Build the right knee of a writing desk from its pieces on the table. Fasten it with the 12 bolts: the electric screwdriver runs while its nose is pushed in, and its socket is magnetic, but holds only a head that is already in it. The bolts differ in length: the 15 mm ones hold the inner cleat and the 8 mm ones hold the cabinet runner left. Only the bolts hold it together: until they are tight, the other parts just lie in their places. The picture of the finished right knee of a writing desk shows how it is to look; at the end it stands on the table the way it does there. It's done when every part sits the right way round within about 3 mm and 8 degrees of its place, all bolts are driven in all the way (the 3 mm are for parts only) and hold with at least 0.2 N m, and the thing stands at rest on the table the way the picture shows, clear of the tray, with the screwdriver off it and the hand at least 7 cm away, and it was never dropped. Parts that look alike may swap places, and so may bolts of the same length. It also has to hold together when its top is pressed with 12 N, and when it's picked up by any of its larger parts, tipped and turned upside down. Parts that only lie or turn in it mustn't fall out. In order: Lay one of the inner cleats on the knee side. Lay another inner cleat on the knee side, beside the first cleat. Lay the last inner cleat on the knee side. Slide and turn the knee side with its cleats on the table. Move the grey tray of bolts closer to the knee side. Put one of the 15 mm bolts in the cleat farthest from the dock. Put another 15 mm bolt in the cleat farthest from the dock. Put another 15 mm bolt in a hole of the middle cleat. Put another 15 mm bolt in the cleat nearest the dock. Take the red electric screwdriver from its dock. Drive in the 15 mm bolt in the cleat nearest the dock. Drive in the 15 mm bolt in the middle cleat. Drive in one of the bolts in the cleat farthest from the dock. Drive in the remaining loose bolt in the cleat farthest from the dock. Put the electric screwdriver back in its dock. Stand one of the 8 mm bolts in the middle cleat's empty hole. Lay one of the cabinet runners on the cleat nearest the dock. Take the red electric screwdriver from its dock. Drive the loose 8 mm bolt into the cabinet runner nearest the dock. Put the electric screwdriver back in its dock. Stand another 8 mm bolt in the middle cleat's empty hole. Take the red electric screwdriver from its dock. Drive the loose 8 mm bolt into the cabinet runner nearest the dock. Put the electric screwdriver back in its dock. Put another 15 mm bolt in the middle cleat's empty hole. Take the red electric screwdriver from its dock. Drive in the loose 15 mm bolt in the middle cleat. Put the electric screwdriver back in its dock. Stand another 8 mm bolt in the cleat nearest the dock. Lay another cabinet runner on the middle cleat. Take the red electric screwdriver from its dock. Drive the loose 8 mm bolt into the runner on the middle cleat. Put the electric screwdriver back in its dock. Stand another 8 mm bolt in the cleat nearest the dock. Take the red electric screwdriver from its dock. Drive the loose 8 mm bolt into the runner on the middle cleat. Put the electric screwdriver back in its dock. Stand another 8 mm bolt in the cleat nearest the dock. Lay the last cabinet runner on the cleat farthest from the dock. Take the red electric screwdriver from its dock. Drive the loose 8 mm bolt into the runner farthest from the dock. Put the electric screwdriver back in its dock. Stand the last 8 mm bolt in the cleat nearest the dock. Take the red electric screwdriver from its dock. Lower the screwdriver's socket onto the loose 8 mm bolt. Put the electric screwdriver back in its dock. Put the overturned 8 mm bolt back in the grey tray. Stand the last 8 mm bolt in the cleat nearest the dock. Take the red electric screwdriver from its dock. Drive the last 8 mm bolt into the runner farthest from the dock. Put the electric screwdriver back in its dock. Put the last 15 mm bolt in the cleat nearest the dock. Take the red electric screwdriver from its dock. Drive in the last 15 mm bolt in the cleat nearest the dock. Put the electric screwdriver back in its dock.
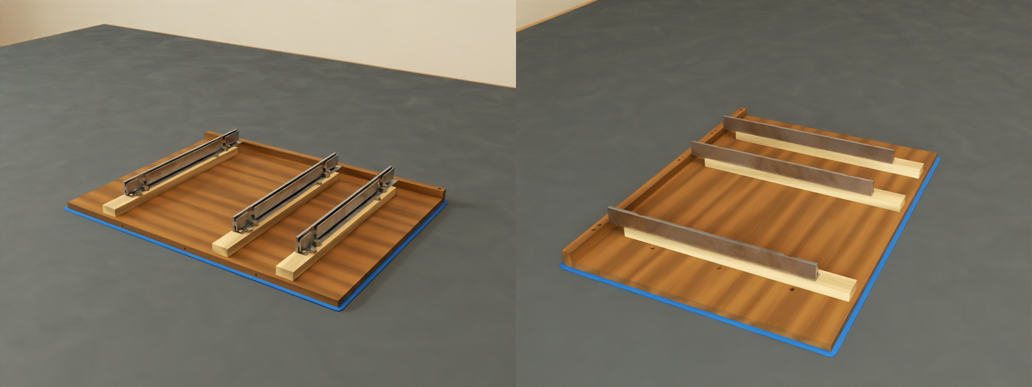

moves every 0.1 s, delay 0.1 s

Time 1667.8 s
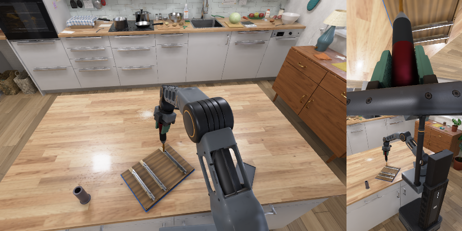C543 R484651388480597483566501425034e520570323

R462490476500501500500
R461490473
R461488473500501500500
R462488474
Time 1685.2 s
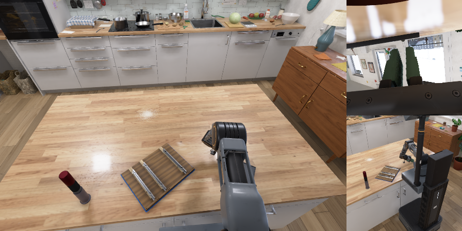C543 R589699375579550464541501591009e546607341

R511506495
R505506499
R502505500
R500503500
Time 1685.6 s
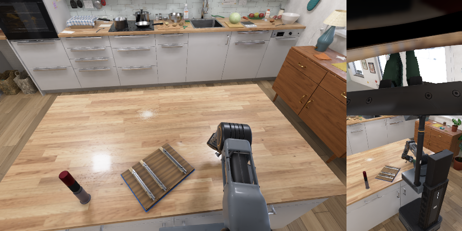C543 R595701373579550464542500591009e549608341

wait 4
R500500500
R500499500500500500490
hold
R501499500
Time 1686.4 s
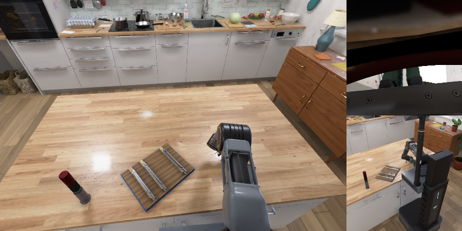C543 R595702372579550464541500591009e549609341

hold
hold
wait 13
R500494500
R500487500
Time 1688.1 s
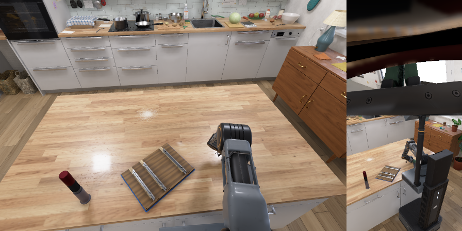C543 R595702373579550464541500591006e549609341

R495481498
R488478496501500499500
R475481493504500499500
R461489490508501499500
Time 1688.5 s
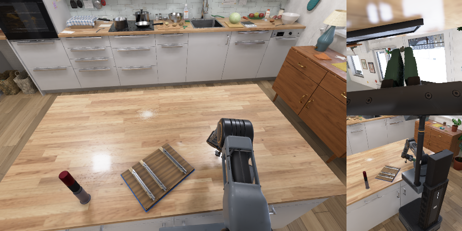C543 R592694372579550465541499591006e548601340

R453496487512502499500
R452499484516504499500
R454501483519506499500
R454502484522508499500
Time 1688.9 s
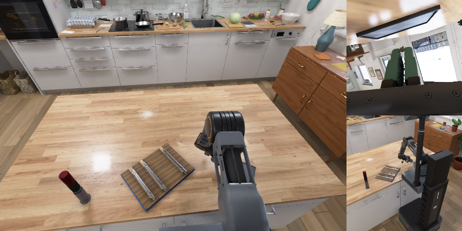C543 R574691366579554472543483589006e536591337

R453502485524510500500
R452501484526512502500
R453502485528514503500
R454503487529515504500
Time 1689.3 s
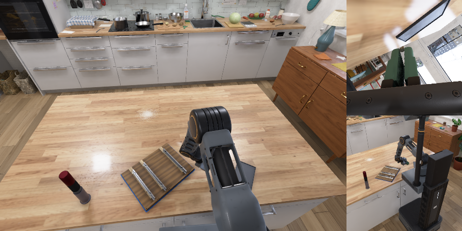C543 R556692360577561481552457574006e524584333

R454503489528517505500
R454502489527518506500
R454501488526518508500
R454499487526519509500
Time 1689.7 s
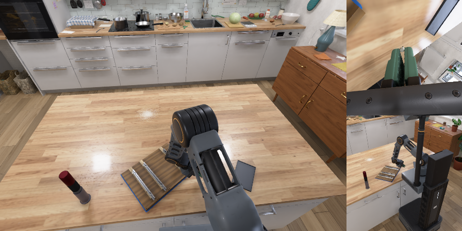C543 R536692354570571492568437537006e512579326

R454498487525520510500
R454499486524521511500
R453500486522521512500
R451501486521522513500
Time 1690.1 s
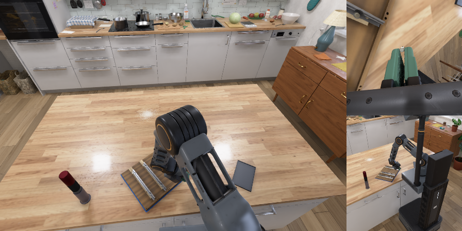C543 R514692348558581504581443485006e503574318

R450502486520521514500
R448503485518520515500
R448503485515519515500
R450502486513517515500
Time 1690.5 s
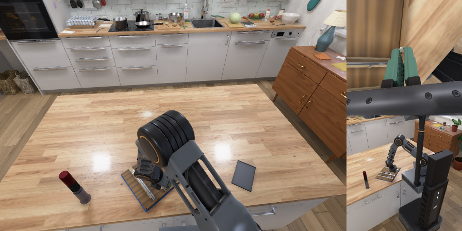C543 R492693341544589514579469446006e495571309

R453500486511515514500
R458499486508512513500
R466499488505507510500
R475500492503503506500
